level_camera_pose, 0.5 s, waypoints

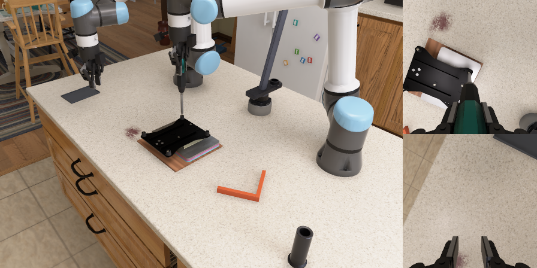R -407 589 1214, 0 100 0, 34 0 94, 30. L -67 494 1141, 1 100 0, 39 -1 92, 28. Camera 761, 1 57 82, 100 -1 0
R398647554500600500534500594030 L483623535501600500539499592028

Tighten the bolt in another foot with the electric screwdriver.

L483626535501600500539500592000
